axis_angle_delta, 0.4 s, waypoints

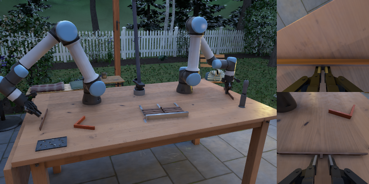R 294 -786 57, 5 64 -77, 100 -6 1, 26. L 252 727 35, -1 0 -100, 90 -44 -1, 7. Camera 1639 -570 612, -90 31 -32, 32 95 1

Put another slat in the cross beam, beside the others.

right position: -0.4 0.2 -2.2; rotation: 0.10 0.03 -0.99 0.5
left position: -0.2 0.1 1.5; rotation: 0.00 0.00 -1.00 22.6; gripper: 0.0
